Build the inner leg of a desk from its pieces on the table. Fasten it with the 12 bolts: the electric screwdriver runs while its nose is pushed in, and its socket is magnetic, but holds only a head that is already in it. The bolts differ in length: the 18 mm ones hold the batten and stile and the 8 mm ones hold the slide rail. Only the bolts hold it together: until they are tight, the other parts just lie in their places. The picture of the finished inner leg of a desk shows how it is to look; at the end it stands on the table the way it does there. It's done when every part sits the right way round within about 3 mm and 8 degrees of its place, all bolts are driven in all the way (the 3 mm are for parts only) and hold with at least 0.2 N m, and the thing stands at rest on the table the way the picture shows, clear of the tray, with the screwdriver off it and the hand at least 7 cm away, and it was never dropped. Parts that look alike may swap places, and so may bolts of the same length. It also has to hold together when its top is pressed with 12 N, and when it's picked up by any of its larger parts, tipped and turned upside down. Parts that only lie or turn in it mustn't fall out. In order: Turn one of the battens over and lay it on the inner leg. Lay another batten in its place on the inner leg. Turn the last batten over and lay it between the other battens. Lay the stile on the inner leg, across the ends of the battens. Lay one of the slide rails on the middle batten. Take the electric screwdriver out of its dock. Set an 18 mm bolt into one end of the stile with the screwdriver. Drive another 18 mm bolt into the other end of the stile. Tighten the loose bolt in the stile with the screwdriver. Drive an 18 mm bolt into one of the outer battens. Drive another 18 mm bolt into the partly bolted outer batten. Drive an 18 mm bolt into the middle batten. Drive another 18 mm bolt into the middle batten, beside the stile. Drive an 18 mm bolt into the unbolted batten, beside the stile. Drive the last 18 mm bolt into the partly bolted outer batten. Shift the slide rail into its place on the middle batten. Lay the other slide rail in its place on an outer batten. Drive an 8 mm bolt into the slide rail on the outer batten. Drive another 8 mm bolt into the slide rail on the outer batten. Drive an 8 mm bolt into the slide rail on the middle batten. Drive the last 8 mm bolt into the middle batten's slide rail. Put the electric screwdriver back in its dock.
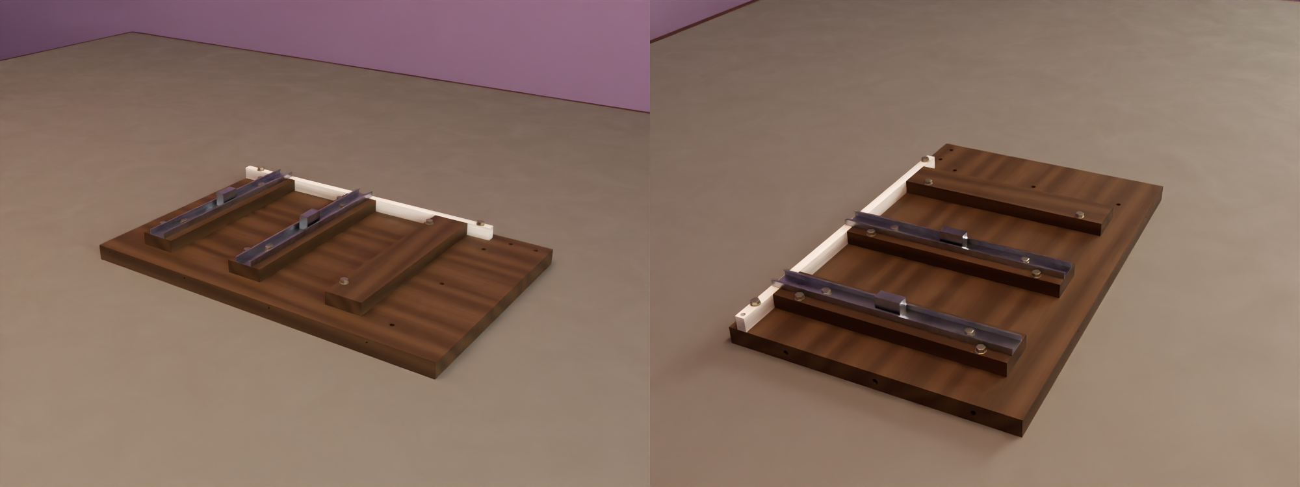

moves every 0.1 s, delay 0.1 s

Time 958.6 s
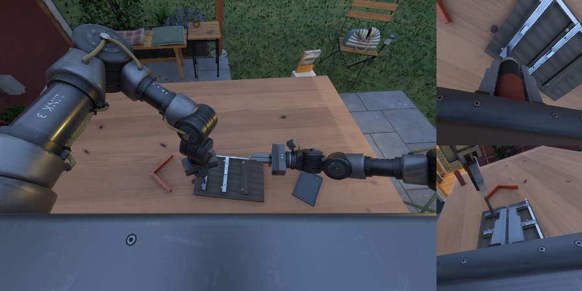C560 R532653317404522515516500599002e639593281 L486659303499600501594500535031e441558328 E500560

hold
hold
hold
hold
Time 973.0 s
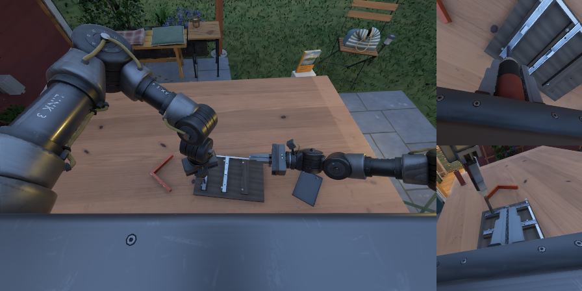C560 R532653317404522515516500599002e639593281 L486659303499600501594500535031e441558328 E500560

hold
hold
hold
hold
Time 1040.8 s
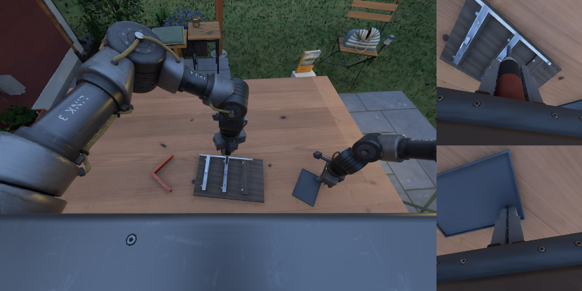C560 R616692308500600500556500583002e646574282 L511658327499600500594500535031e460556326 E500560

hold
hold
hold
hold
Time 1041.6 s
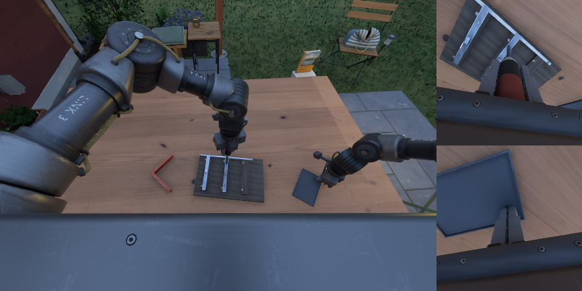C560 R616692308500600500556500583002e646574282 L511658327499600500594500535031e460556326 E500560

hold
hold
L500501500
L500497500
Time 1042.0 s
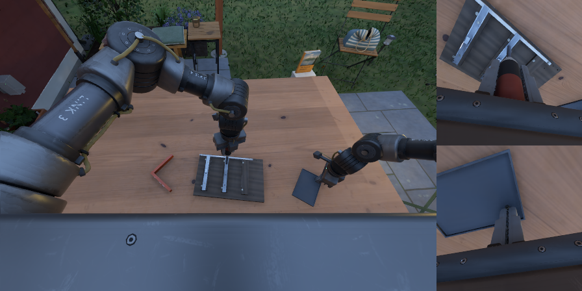C560 R616692308500600500556500583002e646574282 L511658327499600500594500535031e460556326 E500560

L500492499
L500489499
L500489499501500501500
L501493500
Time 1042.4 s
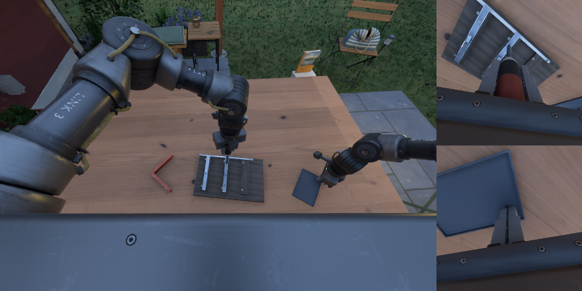C560 R616692307500600500556500583002e646574282 L511655326500600501594500535031e459554326 E500560

L501496500500500500500
hold
hold
hold
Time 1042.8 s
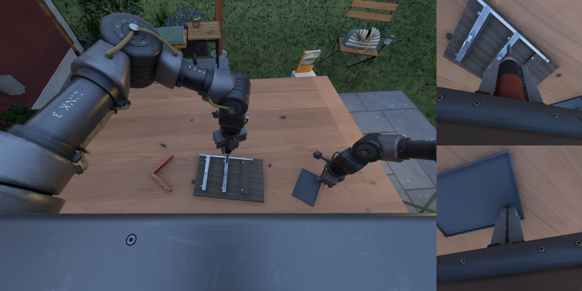C560 R616692307500600500556500583002e646574282 L511653327499600501594500535031e459553326 E500560

hold
hold
hold
L500500500
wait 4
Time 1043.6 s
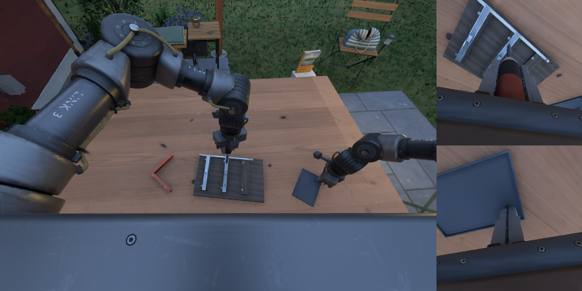C560 R616692307500600500556500583002e646574282 L511653327499600501594500535031e459553326 E500560

hold
hold
hold
hold
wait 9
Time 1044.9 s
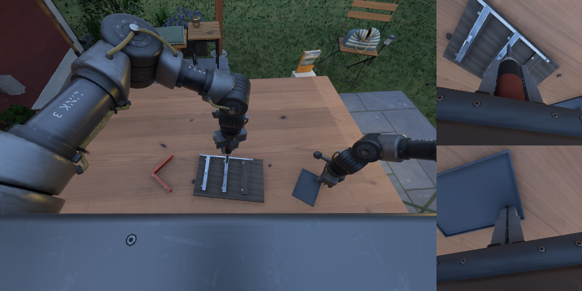C560 R616692307500600500556500583002e646574282 L511653327499600501594500535031e459553326 E500560

hold
hold
hold
hold
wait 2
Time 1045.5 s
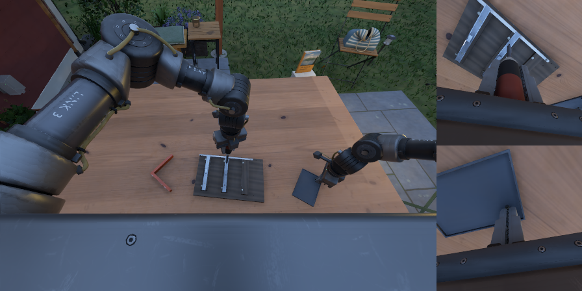C560 R616692307500600500556500583002e646574282 L511653327499600501594500535031e459553326 E500560

hold
hold
hold
hold
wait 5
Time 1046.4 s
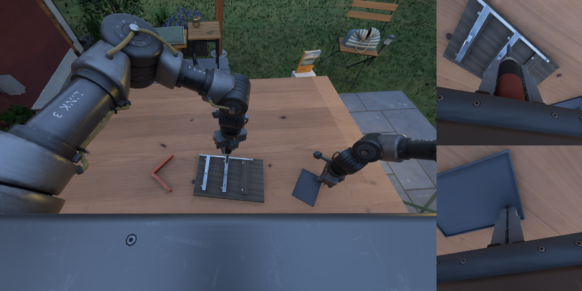C560 R616692307500600500556500583002e646574282 L511653327499600501594500535031e459553326 E500560

hold
hold
hold
hold
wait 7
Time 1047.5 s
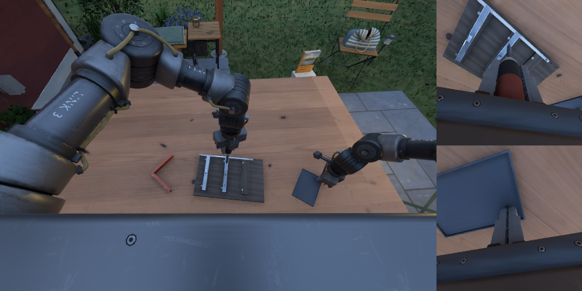C560 R616692307500600500556500583002e646574282 L511653327499600501594500535031e459553326 E500560

hold
hold
hold
hold
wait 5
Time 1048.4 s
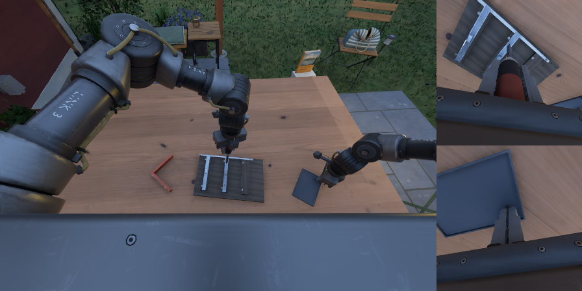C560 R616692307500600500556500583002e646574282 L511653327499600501594500535031e459553326 E500560

hold
hold
hold
hold
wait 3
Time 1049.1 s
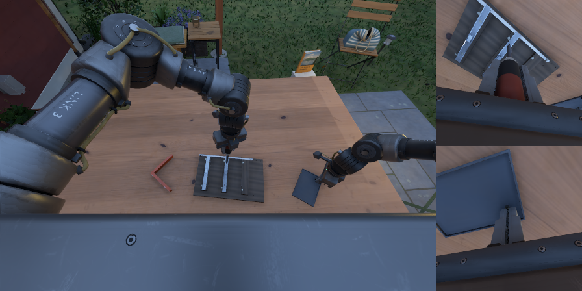C560 R616692307500600500556500583002e646574282 L511653327499600501594500535031e459553326 E500560

hold
hold
hold
hold
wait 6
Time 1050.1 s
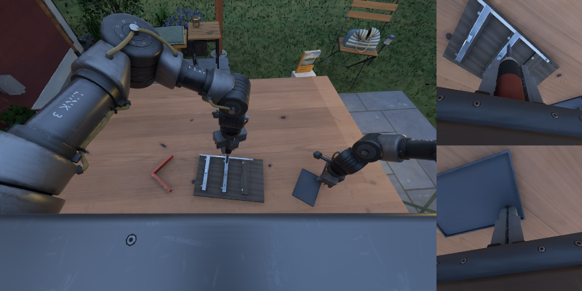C560 R616692307500600500556500583002e646574282 L511653327499600501594500535031e459553326 E500560

hold
hold
hold
hold
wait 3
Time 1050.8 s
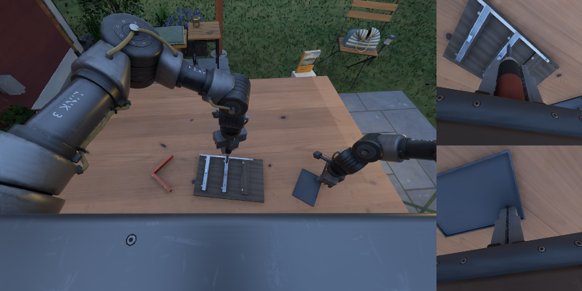C560 R616692307500600500556500583002e646574282 L511653327499600501594500535031e459553326 E500560

hold
hold
hold
hold
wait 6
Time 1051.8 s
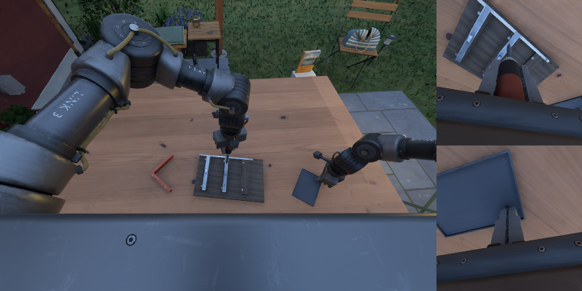C560 R616692307500600500556500583002e646574282 L511653327499600501594500535031e459553326 E500560

hold
hold
hold
hold
hold
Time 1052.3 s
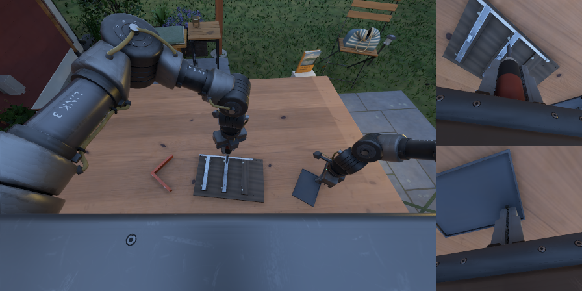C560 R616692307500600500556500583002e646574282 L511653327499600501594500535031e459553326 E500560

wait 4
L500500500
L500503500
L500506500e503501499
Re500501500 L500506500
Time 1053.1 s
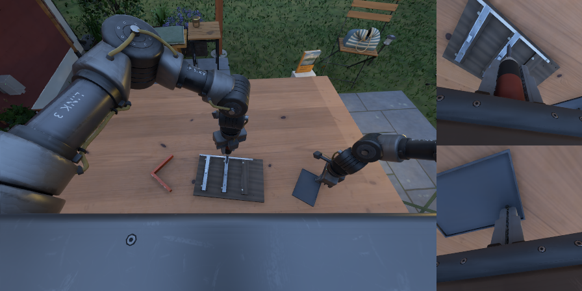C560 R616692307500600500556500583002e646574282 L511655326499600501594500535031e459554326 E500560

L500505500
R500500500 L500499500
hold
hold
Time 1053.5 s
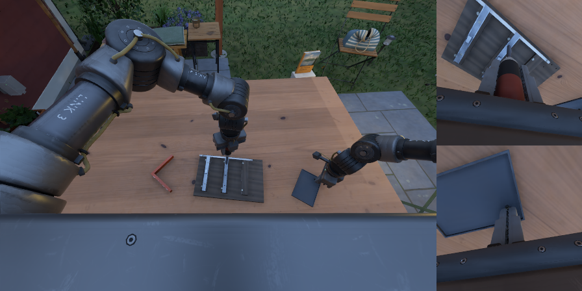C560 R616693308500600500556500583002e645575282 L511657327499600501594500535031e460555325 E500560

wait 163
R500499500
R500497500 L500501500
R499494500 L500503500
R499491500 L499504499
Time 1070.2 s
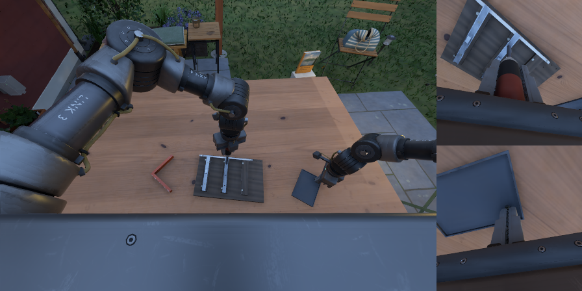C560 R616692308500600500556500583002e645575282 L511657327499600501594500535031e460555325 E500560

R500490500 L499503499
R500491500 L499503500
R500494500 L500502500
R500497500 L500501500
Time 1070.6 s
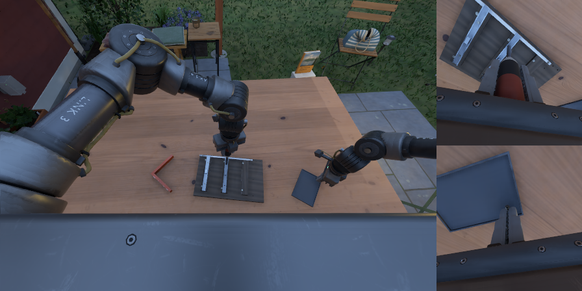C560 R616689308500600500556500583002e647572281 L511659327499600501594500535031e460557325 E500560

hold
hold
hold
hold
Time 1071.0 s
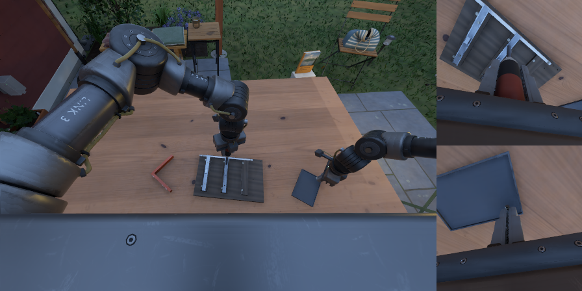C560 R616688308500600500556500583002e647572281 L511659327499600501594500535031e460557325 E500560

hold
hold
hold
hold
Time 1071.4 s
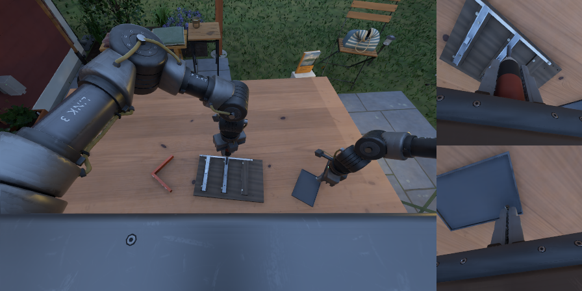C560 R616688308500600500556500583002e647572281 L511659327499600501594500535031e460557325 E500560

hold
hold
hold
hold
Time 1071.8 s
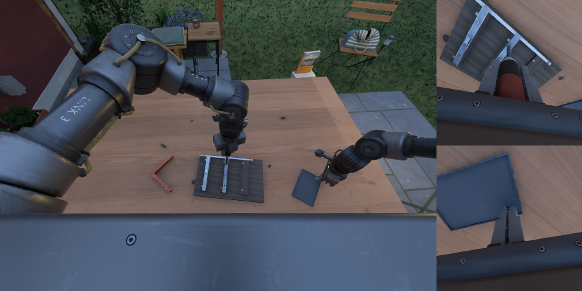C560 R616688308500600500556500583002e647572281 L511659327499600501594500535031e460557325 E500560

hold
hold
hold
hold
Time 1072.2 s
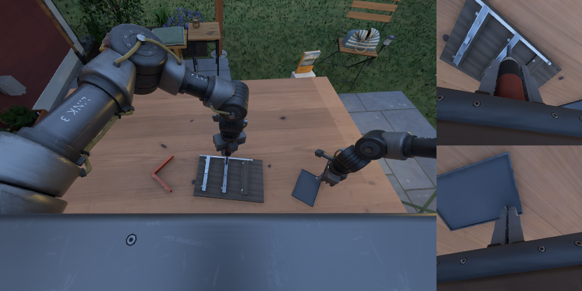C560 R616688308500600500556500583002e647572281 L511659327499600501594500535031e460557325 E500560

hold
hold
hold
hold
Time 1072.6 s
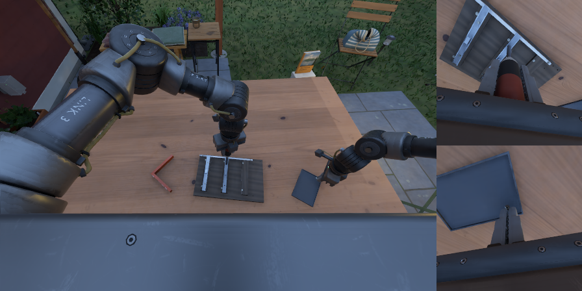C560 R616688308500600500556500583002e647572281 L511659327499600501594500535031e460557325 E500560

hold
hold
hold
hold
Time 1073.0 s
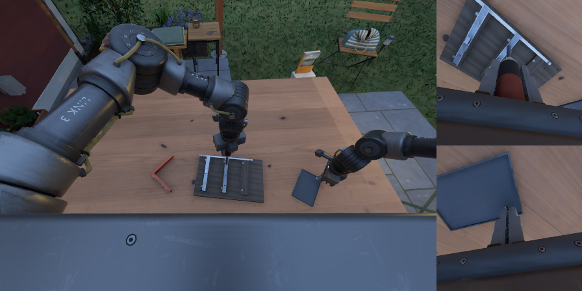C560 R616688308500600500556500583002e647572281 L511659327499600501594500535031e460557325 E500560

hold
hold
hold
hold
